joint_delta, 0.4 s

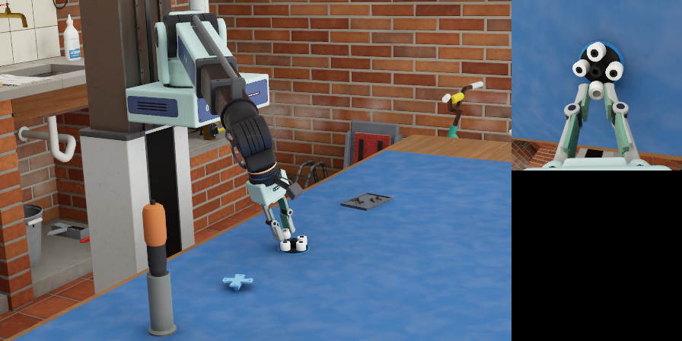R joints 42 76 95 83 17 -84 154, 534 -344 799, 10 30 -95, -30 -90 -32, 19. Torso joints 677. Base. Camera 1461 -1806 1379, -54 80 -25, 83 55 -4

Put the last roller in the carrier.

R455505490490394551560489
